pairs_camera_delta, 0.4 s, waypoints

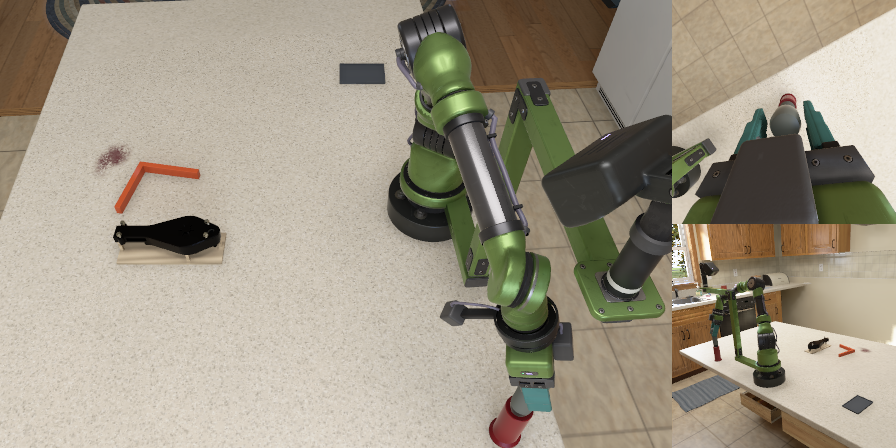R 262 201 754, 33 66 67, -22 75 -63, 54. Camera 891, 0 -64 -77

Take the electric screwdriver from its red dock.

position x=+4 y=+6 z=+5 rotation rx=+0.0 ry=+0.0 rz=+0.1
